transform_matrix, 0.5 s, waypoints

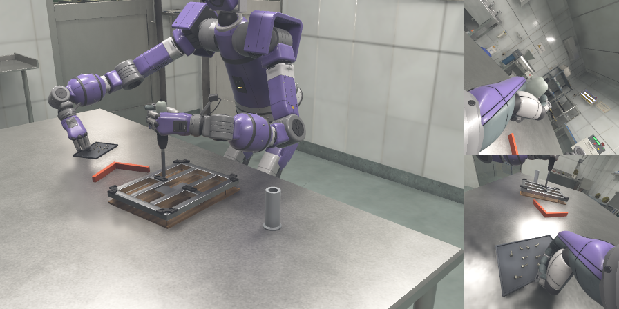R 534 -292 -2, -28 5 -96, 35 94 -5, 0, tips 18 39 105, 19 52 107, 6 43 71, -10 41 63. L 567 132 234, 5 -100 6, -100 -5 -6, 0, tips 35 -64 103, 20 -38 67, 5 -37 66, -10 -34 61. Base. Camera 1412 1287 636, -67 -65 -35, -69 72 -1
right matrix: -0.895 0.350 -0.277 0.534 0.350 0.935 0.051 -0.292 0.277 -0.051 -0.959 -0.002; gripper: 0.000; thumb: 0.018 0.039 0.105; index: 0.019 0.052 0.107; middle: 0.006 0.043 0.071; ring: -0.010 0.041 0.063
left matrix: -0.061 -0.997 0.051 0.567 0.059 -0.055 -0.997 0.132 0.996 -0.058 0.063 0.234; gripper: 0.000; thumb: 0.035 -0.064 0.103; index: 0.020 -0.038 0.067; middle: 0.005 -0.037 0.066; ring: -0.010 -0.034 0.061
base: 0.000 0.000 0.000

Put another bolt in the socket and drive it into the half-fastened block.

right matrix: -0.895 0.350 -0.278 0.534 0.350 0.935 0.051 -0.292 0.278 -0.051 -0.959 -0.002
left matrix: -0.059 -0.997 0.051 0.568 0.060 -0.055 -0.997 0.132 0.996 -0.056 0.063 0.237; thumb: 0.035 -0.066 0.102; index: 0.020 -0.047 0.058; middle: 0.005 -0.047 0.059; ring: -0.010 -0.043 0.052
